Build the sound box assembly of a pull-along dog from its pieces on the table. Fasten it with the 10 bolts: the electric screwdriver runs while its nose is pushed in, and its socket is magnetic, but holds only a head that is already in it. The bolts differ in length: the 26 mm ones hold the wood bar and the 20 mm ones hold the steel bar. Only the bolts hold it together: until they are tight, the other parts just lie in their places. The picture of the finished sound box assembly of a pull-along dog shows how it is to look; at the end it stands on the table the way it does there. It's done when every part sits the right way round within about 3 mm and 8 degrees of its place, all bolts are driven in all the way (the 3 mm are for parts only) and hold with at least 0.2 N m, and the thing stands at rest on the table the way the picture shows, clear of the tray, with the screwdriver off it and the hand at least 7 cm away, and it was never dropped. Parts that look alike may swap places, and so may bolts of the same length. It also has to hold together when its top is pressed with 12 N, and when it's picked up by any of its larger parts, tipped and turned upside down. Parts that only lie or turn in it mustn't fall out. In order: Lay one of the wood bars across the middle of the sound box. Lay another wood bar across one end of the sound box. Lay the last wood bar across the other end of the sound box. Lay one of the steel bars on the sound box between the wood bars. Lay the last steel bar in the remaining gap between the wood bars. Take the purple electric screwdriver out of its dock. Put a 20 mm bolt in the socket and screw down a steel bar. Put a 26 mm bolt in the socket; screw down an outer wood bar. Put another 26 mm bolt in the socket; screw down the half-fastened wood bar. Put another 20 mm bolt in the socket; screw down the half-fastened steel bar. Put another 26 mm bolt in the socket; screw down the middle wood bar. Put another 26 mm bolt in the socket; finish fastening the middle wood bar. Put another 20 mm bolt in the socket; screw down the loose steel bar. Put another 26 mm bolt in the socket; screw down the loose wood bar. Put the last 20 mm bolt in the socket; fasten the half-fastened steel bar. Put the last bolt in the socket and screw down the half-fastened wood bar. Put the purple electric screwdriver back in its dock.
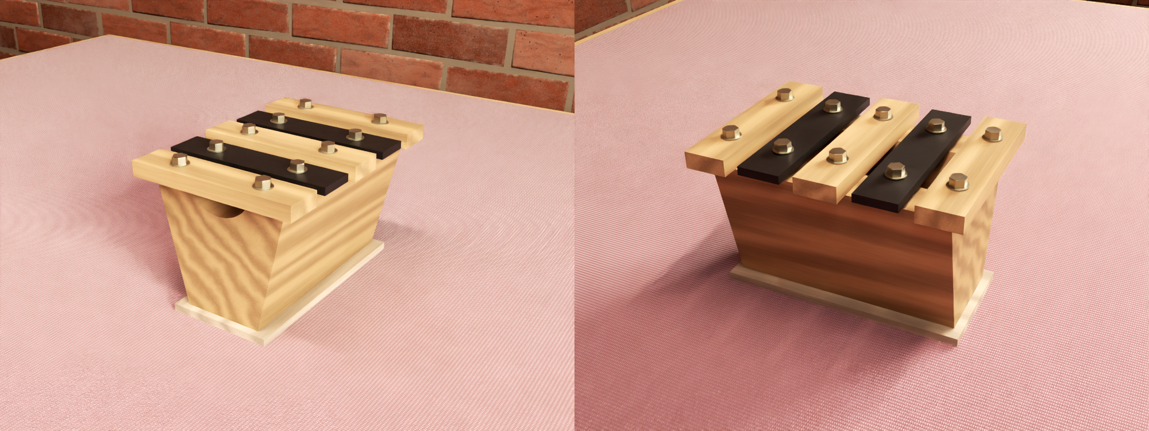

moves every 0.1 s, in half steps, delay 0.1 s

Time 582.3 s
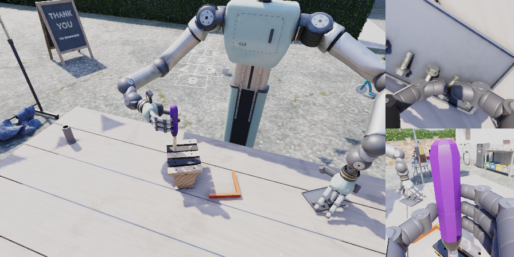C538 R485629425578500437437499422021t500479644i523518646m500518646r477518647e460622539 L651700390498600497576504565004t500511627i523397629m500489631r477398630e689590445

Lt500503503
R502496502 Lt500500503m500504500
Lt500498502m500505499
Lm500501499
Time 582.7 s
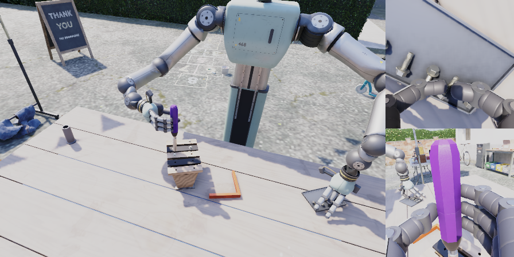C538 R485629425577500437437499423021t500479644i523518646m500518646r477518647e460622539 L651700390498600497576504565003t500510627i523397629m500490631r477398630e689590445

Lt500498502
hold
L502500502t500499503
Rr500481492 L502492502t500499503
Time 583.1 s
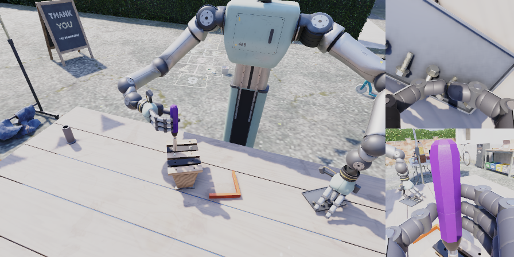C538 R485629425577500437437499423021t500479644i523518646m500518646r477518647e460622539 L651700390498600497576504565000t500507626i523397629m500489632r477398630e689590445

L500484500t500502501m500506497
L500476500t500494495i500504504m500517489r500502502
L500470504t500487489i500506505m500525481r500505505
L500498502t500484488i500506505m500526479r500506505
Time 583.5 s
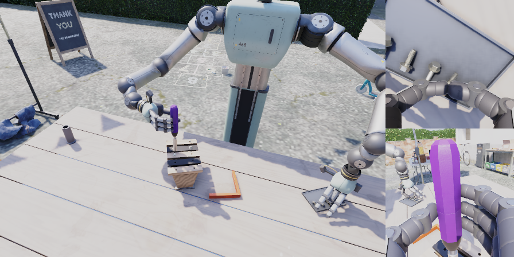C538 R485629425577500437437499423021t500479644i523518646m500518646r477518646e460622540 L651697390498600497576504565000t500507627i523398629m500493629r477398630e690589445

Li500506505r500507505
Li500506505r500506505
Li500507505r500507505
Li500506504m500525480r500507504
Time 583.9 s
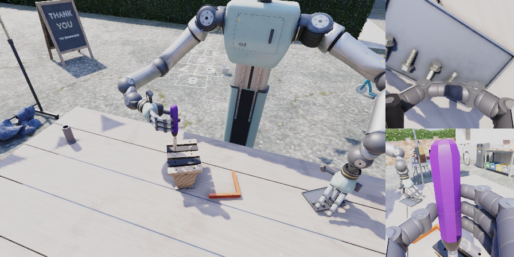C538 R485629425577500437437499423021t500479644i523518646m500518646r477518646e460622540 L651697390498600497576503565000t500506627i523405636m500495628r477406636e690589445

Lr500504503
Li500505503
Li500505503r500497498
Li500505503
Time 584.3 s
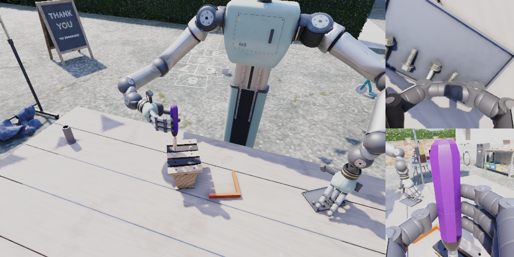C538 R485629425577500437437499423021t500479644i523518646m500518646r477518646e460622540 L651697390498600497576504565000t500506627i523412640m500495628r477413641e690589445

hold
Li500502501r500501500
Lr500501501
Li500501501r500503501
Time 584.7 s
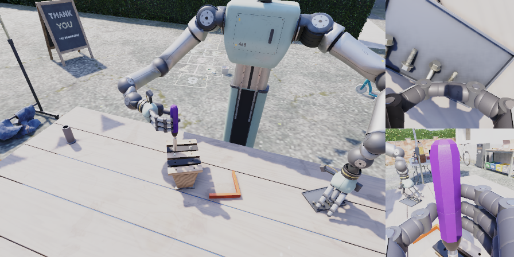C538 R485629425577500437437499423021t500479644i523518646m500518646r477518646e460622540 L651697390498600497576504565000t500506627i523417643m500495628r477412641e690589445

Li500502501r500503502
Li500501500r500502501
Rt500530486 Li500499499r500503502
Li500501500r500502501
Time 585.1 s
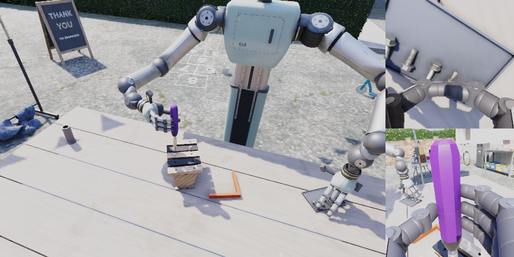C538 R485629425577500437437499423021t500479644i523518646m500518646r477518646e460622540 L651697390498600497576504565000t500506627i523418644m500495628r477415642e690589445

Li500503501
hold
Rr500482493 Li500503501r500501500
Li500503501
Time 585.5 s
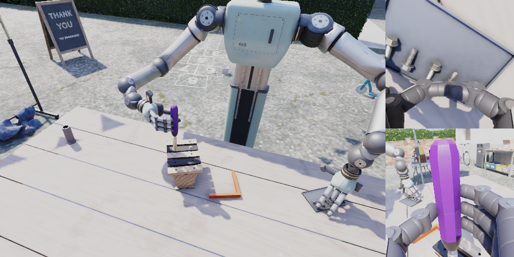C538 R485629425577500437437499423021t500479645i523518646m500517646r477517646e460622540 L651697390498600497576504565000t500506627i523420644m500495628r477417643e690589445

Rm500482493 Lr500502501
Lr500503501
hold
hold
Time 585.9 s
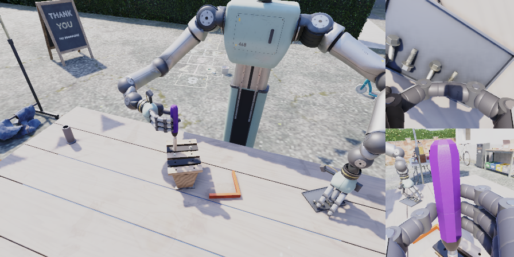C538 R485629425577500437437499423021t500479645i523518646m500517646r477517646e460622540 L651697390498600497576504565000t500506627i523422645m500495628r477420644e690589445

Lr500502501
hold
hold
hold
hold
hold
hold
hold
hold
hold
hold
hold
hold
hold
hold
Rt500531485
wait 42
L500492504500504500500
L500484504500508500500
L498480502500520498500t500486490i500498499m500523482r500498499
